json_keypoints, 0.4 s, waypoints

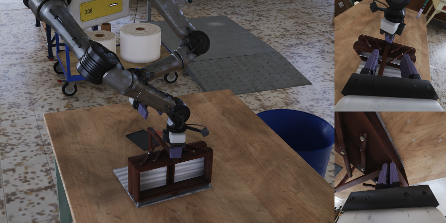R 529 -60 183, 0 0 -100, 76 -65 0, 5. L 372 -15 277, 90 -26 -36, -28 -96 0, 54. Base. Camera 1549 -1257 1174, -59 66 -46, 74 67 2
{"right": {"points": [528.8, -60.5, 302.9, 519.3, -52.4, 182.9, 538.0, -68.3, 182.9]}, "left": {"points": [264.6, 15.8, 320.2, 362.0, -50.4, 276.8, 382.4, 20.7, 276.9]}, "base": [0.0, 0.0, 0.000]}

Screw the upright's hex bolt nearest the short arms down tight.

{"right": {"points": [529.2, -60.6, 302.9, 521.1, -53.8, 183.0, 536.3, -66.8, 182.9]}, "left": {"points": [264.6, 15.9, 320.2, 362.0, -50.4, 276.7, 382.3, 20.8, 276.9]}, "base": [-0.1, -0.1, 0.000]}
